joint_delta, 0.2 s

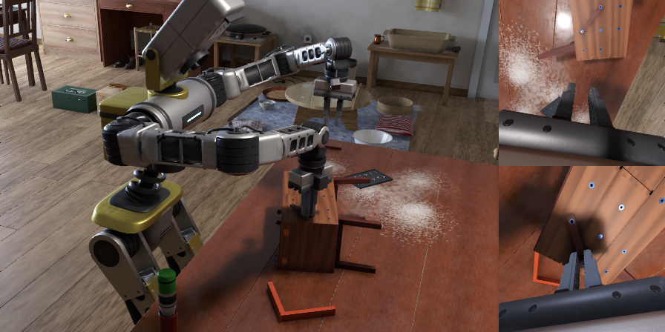R joints 99 10 -101 89 -81 81 -75, 427 18 166, 1 0 -100, 47 88 0, 9. L joints 104 64 -80 105 -78 110 -46, 401 309 312, -1 0 -100, -100 0 1, 22. Torso joints 384. Base. Camera 767 -1263 885, -33 85 -41, 93 38 2

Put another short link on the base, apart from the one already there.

R498500499500498498501491 B500500500
